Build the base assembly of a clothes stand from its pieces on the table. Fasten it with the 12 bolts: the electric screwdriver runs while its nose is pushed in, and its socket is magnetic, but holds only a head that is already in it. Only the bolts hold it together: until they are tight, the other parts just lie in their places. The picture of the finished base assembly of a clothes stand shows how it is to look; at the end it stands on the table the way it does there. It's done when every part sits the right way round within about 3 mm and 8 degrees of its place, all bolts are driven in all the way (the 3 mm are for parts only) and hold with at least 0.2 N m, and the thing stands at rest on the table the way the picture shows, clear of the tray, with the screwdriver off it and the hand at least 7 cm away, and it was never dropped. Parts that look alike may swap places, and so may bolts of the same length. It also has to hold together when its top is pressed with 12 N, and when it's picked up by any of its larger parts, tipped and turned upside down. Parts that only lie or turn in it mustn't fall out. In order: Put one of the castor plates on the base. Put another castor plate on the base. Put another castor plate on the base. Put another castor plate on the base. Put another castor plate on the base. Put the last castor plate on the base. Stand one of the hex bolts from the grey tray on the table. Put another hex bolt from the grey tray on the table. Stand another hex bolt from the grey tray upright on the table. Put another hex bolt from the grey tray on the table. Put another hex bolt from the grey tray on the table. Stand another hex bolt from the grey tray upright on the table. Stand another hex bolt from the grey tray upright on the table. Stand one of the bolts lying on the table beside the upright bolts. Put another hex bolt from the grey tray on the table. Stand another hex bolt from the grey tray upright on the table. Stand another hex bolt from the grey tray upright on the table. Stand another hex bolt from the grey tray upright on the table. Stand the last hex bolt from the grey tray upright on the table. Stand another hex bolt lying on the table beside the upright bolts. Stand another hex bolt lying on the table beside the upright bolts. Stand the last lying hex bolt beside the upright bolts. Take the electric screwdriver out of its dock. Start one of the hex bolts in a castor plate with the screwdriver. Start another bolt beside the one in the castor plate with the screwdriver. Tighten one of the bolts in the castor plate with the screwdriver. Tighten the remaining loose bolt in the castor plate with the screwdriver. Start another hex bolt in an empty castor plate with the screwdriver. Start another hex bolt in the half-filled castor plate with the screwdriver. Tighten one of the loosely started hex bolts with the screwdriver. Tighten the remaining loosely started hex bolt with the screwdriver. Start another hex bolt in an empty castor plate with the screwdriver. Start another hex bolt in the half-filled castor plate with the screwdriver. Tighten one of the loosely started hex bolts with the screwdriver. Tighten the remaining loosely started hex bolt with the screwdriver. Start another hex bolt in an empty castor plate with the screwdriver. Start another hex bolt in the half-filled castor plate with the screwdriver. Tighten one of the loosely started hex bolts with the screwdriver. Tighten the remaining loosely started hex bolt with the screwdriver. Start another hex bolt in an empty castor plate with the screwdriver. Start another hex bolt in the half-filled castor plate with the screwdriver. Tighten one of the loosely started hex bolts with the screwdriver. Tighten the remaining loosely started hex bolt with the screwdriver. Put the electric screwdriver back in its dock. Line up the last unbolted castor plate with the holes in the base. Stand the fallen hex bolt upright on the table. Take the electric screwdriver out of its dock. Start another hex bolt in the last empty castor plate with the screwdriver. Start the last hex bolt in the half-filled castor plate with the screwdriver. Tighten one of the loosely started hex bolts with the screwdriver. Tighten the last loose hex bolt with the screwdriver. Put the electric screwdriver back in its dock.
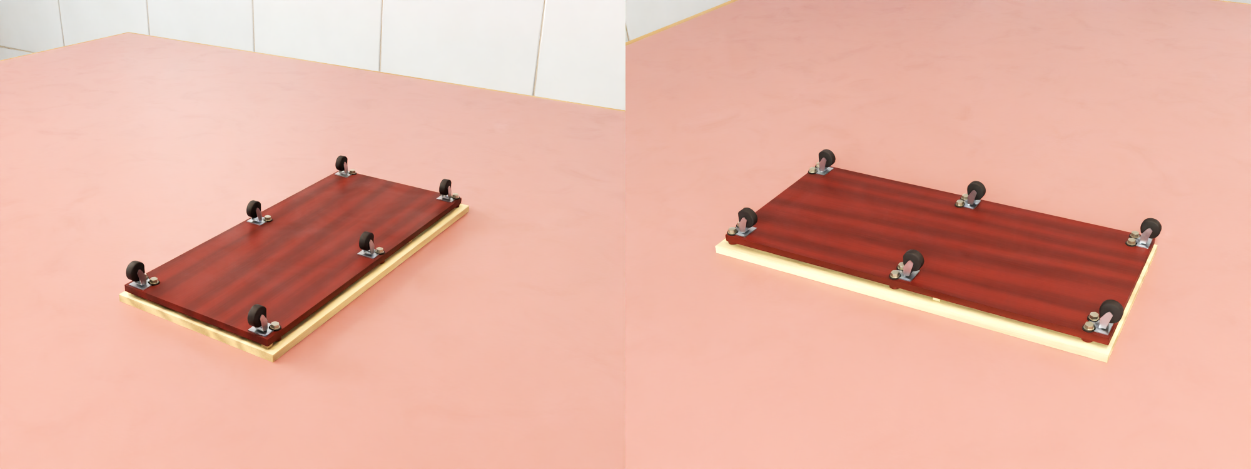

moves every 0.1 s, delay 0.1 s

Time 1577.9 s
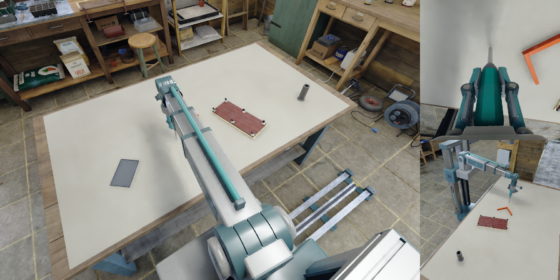C552 R455692424503600494567502574028e464634405

hold
hold
hold
hold
hold
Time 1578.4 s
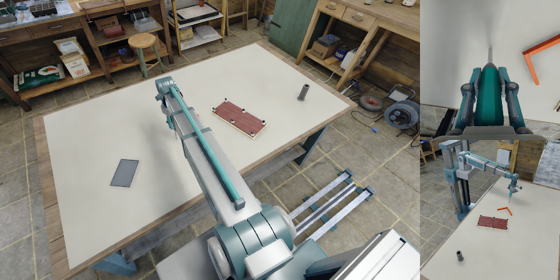C552 R455693424503600494567502574028e464634405

R500501500
R500499500
R500498500
hold
hold
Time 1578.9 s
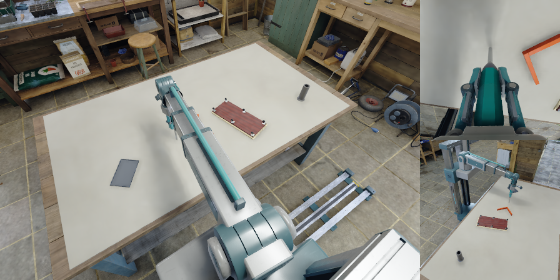C552 R455692424503600494567502574028e464634405

hold
hold
hold
hold
hold
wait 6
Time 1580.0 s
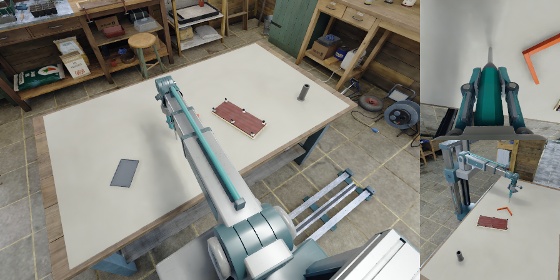C552 R455692424503600494567502574028e464634405

hold
hold
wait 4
R500499500
R500497500
R500494500
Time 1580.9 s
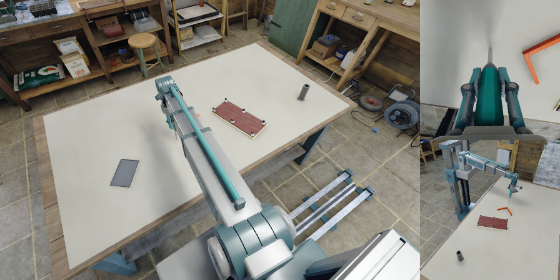C552 R455692424503600494567502574028e464634405

R501486500
R503477501
R511467503
R521459507
R535458511
